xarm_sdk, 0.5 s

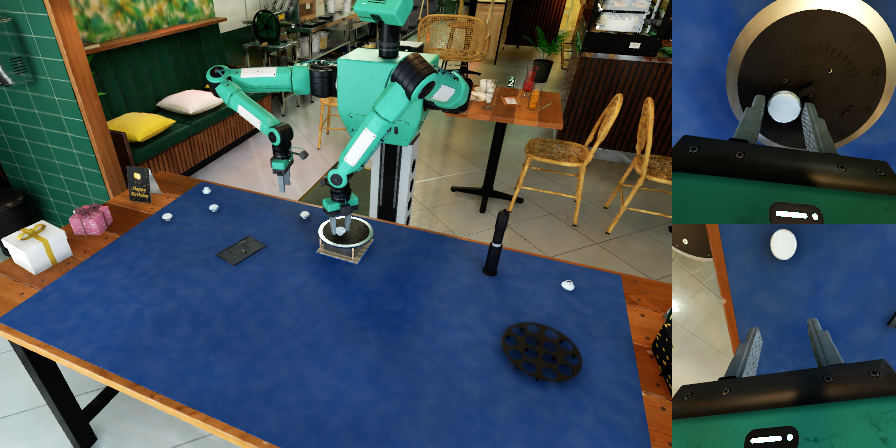R 331 -301 127, 0 0 -100, 98 19 0, 52. L 471 -7 92, 0 -1 -100, -77 64 0, 42. Base. Camera 1598 478 915, -76 -34 -55, -40 91 0
right.set_servo_cartesian([331.0, -300.6, 127.4, 179.9, -0.2, 100.8])
right.set_gripper_position(399)
left.set_servo_cartesian([471.3, -7.4, 91.5, -179.9, -0.6, -129.7])
left.set_gripper_position(321)
base.move(0.0, 0.0, 0.0)

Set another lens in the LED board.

right.set_servo_cartesian([330.1, -286.0, 132.4, 179.9, -0.2, 100.8])
left.set_servo_cartesian([475.3, -2.0, 107.0, -179.9, -0.6, -129.3])
